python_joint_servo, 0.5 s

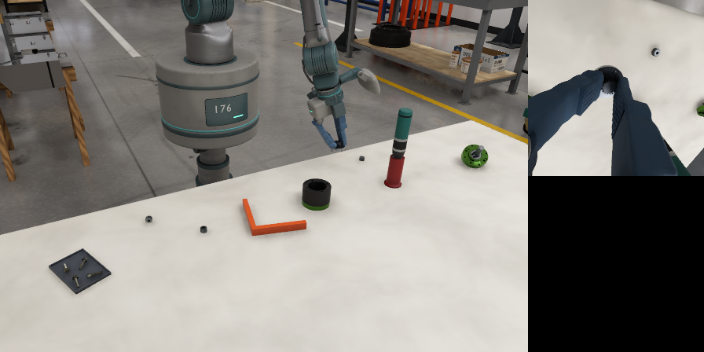R joints -16 44 118 60 20 -34, 487 204 105, 4 31 -95, 13 94 31, 17. Torso joints 255. Base. Camera 1380 -500 635, -77 40 -50, 46 89 1
arm.servo_j([-0.278, 0.763, 2.067, 1.042, 0.341, -0.587])
arm.gripper.move(0.017)
torso.move(0.255)
base.move(0.000, 0.000, 0.000)

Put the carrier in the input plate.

arm.servo_j([-0.120, 0.768, 2.049, 1.130, 0.282, -0.451])
arm.gripper.move(0.010)
